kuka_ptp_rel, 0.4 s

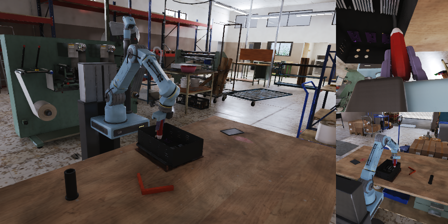R joints 4 38 -1 88 -26 77 -39, 584 -55 182, -20 -5 -98, 25 -97 0, 27. Torso joints 481. Base. Camera 1338 -778 559, -67 69 -28, 70 71 4

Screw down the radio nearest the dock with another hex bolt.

PTP_REL {A1 0.02, A2 0.03, A3 0.00, A4 0.02, A5 0.02, A6 -0.07, A7 0.02}
GRIP(0.3)
